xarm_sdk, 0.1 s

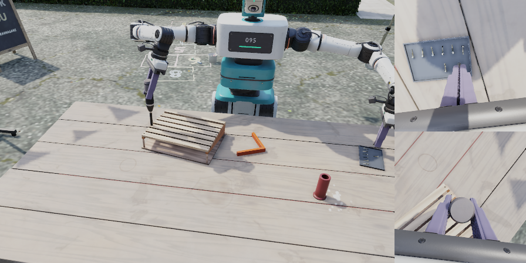R 448 -418 236, 18 -30 -94, -86 -50 0, 36. L 397 589 50, 0 -3 -100, -98 18 0, 2. Base. Camera 1634 -20 875, -82 -13 -56, -15 99 0
right.set_servo_cartesian([447.7, -418.2, 236.2, -179.8, -20.1, -59.8])
right.set_gripper_position(238)
left.set_servo_cartesian([397.1, 588.5, 50.3, -179.8, -1.5, -100.3])
left.set_gripper_position(11)
base.move(0.0, 0.0, 0.0)

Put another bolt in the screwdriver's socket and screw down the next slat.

right.set_servo_cartesian([447.9, -418.8, 230.2, -179.9, -20.0, -59.8])
right.set_gripper_position(135)
left.set_servo_cartesian([400.4, 543.9, 62.1, -179.6, -8.3, -99.3])
left.set_gripper_position(0)
base.move(-0.1, 0.0, 0.0)
